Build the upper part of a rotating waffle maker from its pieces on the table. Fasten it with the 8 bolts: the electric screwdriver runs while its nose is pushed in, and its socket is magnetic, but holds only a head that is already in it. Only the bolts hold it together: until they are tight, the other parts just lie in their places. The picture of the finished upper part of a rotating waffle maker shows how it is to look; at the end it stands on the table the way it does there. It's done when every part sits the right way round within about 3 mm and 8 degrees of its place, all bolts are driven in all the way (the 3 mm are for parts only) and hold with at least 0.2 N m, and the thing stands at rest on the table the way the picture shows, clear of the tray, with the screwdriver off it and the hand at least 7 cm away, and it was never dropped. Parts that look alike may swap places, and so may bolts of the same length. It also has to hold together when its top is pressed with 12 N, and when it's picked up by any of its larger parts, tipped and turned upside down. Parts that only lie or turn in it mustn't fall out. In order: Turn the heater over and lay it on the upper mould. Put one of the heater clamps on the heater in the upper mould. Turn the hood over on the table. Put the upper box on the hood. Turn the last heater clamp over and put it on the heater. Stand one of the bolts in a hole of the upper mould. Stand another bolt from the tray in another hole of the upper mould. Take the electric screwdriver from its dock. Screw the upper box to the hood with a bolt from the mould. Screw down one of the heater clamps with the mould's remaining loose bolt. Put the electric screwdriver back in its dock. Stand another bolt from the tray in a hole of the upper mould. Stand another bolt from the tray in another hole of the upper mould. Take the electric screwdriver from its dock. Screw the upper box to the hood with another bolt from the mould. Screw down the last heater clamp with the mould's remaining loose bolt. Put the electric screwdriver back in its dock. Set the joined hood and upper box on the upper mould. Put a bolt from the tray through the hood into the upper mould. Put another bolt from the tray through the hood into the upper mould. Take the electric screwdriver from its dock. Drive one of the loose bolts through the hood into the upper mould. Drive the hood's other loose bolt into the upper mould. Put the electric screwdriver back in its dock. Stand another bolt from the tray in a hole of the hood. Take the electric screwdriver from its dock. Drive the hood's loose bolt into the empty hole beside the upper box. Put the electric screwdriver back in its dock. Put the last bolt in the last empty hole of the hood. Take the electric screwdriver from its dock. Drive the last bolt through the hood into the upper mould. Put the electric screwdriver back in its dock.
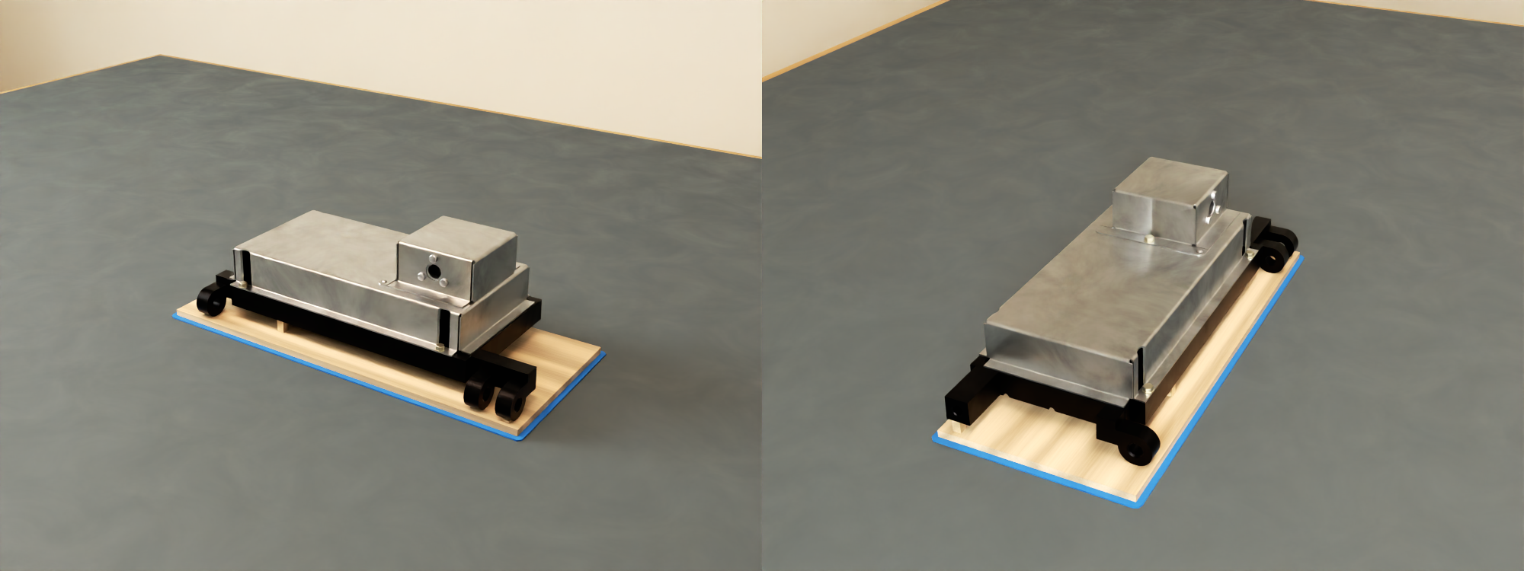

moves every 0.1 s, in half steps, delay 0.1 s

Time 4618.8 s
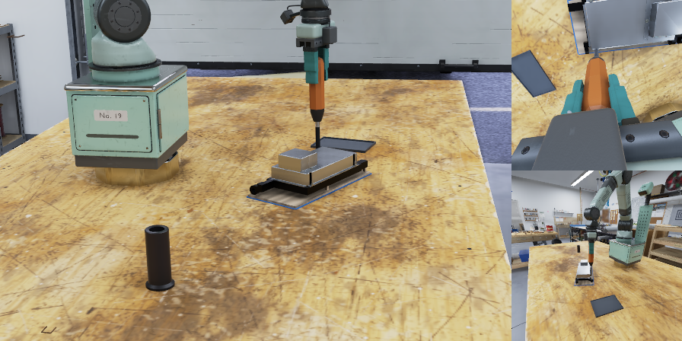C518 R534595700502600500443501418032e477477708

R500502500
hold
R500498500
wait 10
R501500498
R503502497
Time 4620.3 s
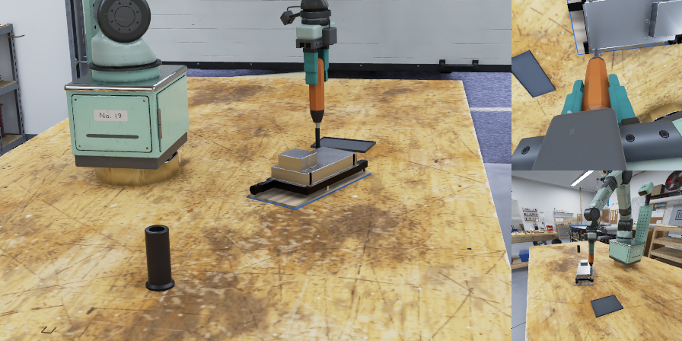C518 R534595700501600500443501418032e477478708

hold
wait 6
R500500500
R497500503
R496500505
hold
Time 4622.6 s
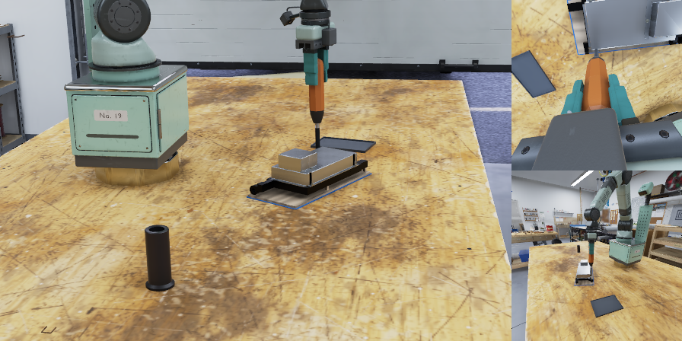C518 R534596701502600500443501418032e477478708

R498510499
hold
hold
hold
hold
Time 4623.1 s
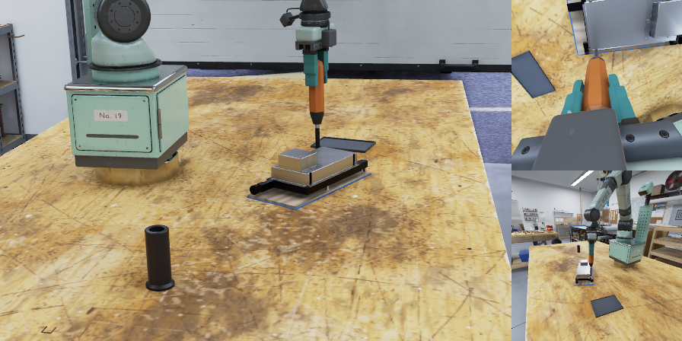C518 R534596700502600500443501418032e478478708

hold
hold
R500506500
hold
R500508500
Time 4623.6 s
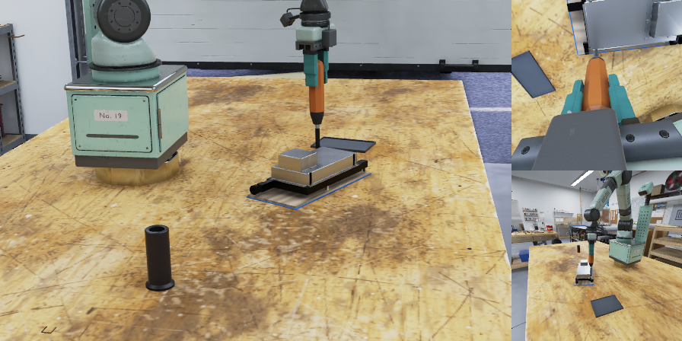C518 R534596700502600500443501418032e478478708

hold
hold
hold
hold
hold
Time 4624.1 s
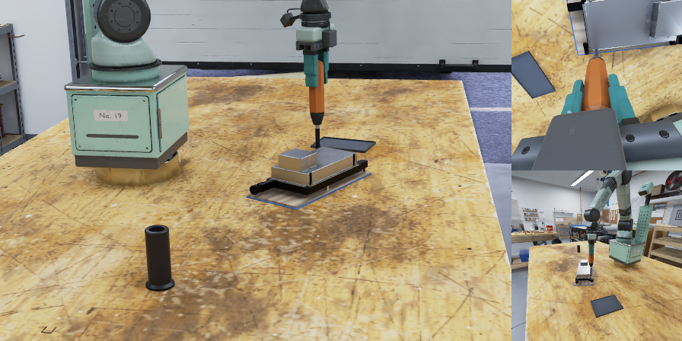C518 R534596700502600500443501418032e478478708

R498508499
hold
hold
hold
hold
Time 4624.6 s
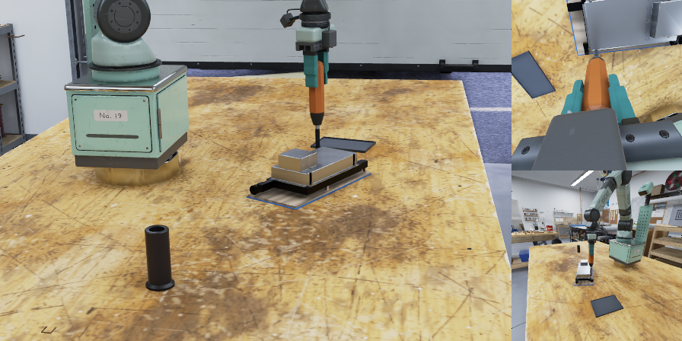C518 R534597700502600500443501418032e478478708

R500508500
hold
hold
hold
hold
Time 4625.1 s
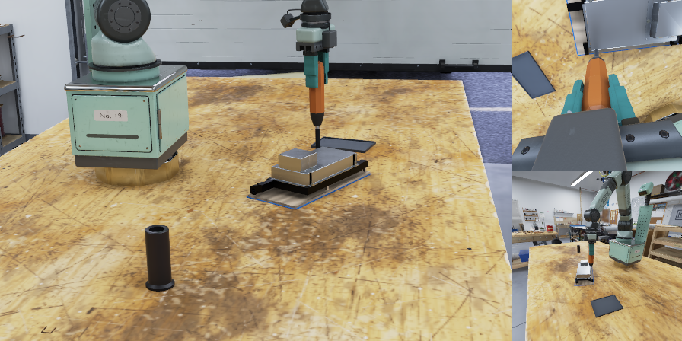C518 R534597700502600500443501418032e478478708

hold
hold
hold
hold
hold
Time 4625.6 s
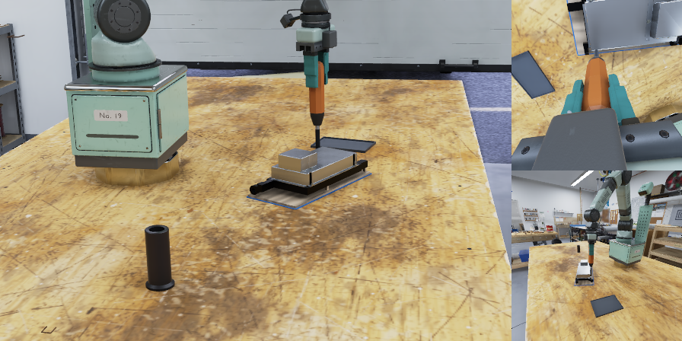C518 R534597700502600500443501418032e478478708

hold
hold
hold
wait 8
R498500499
R498494499
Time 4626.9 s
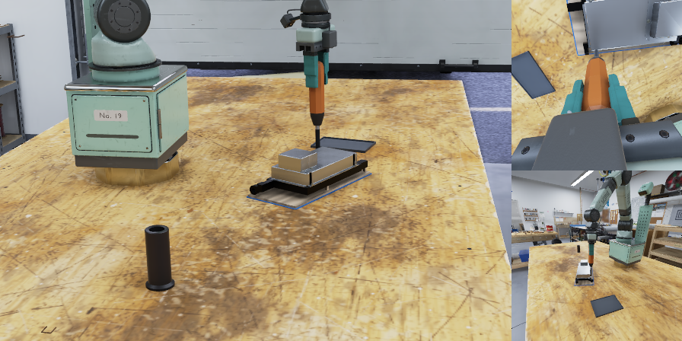C518 R534597700502600500443501418032e478478708

R498488499
R498482499
R498466499
R500458500
R502458501
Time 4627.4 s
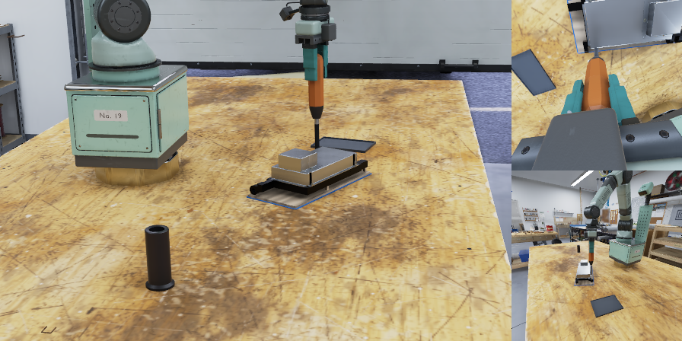C518 R533591700502600500443501418032e474476707

R503464500
R503478500
hold
hold
hold
hold
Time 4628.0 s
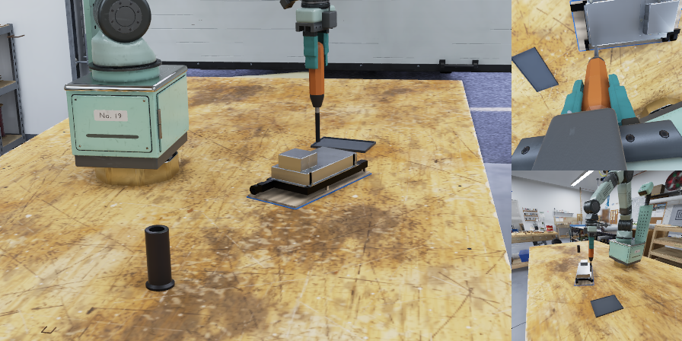C518 R534586700502600500443501418032e472474707

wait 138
R497492495
R491484485500502500500
R482470465
R473460444500504500500
R466456425500506500500
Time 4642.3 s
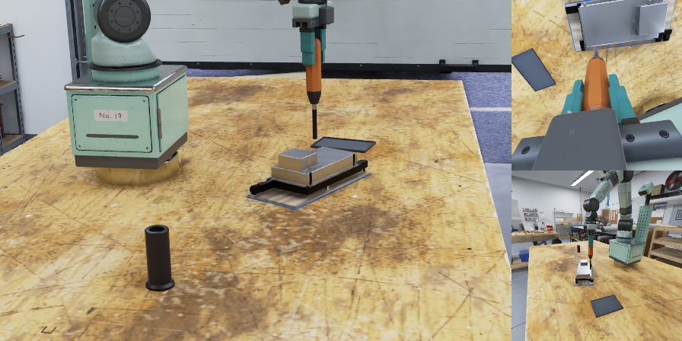C518 R529580692502600500441501420032e467471704

R459460414500506500500
R457466408500506500500
R457472408502508501500
R457476408499508502500
R454480405499506502500
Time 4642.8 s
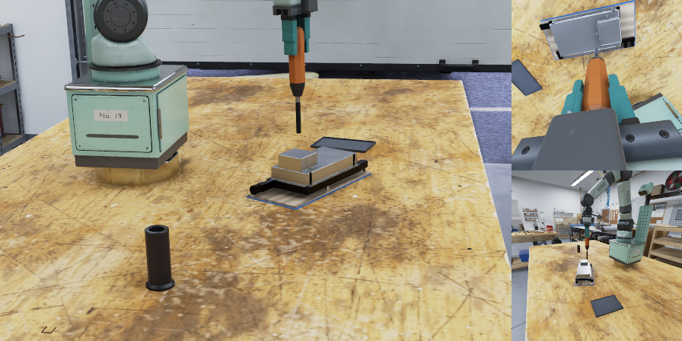C518 R519573670501600500436501423032e457467695

R454482405500506500500
R454482405500506500500
R453484407500506500500
R451484405500506500500
R449486404500508500500
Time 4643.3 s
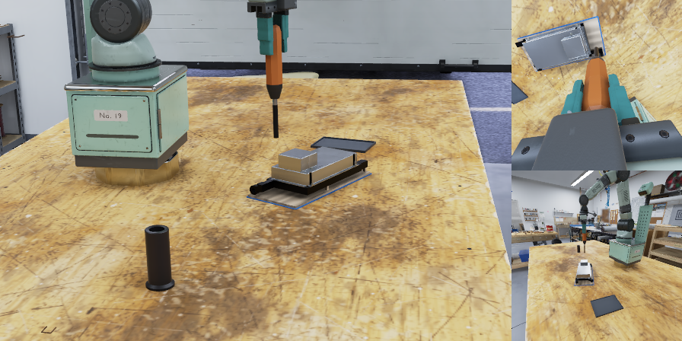C518 R505569643501600500432501427032e453466689

R451486405499508502500
R451486403499506502500
R454488402500506500500
R452492404500506500500
R454492405497506500500
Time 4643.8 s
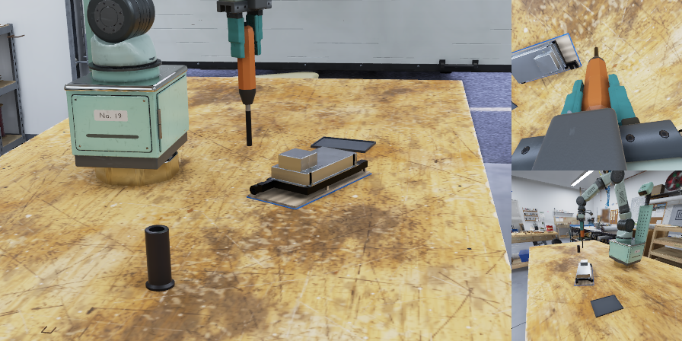C518 R493566620501600500428501431032e455467680

R455494403497508500500
R454496402500508500500
R454498402500506500500
R457498405500506500500
R454498402499506502500e521532440
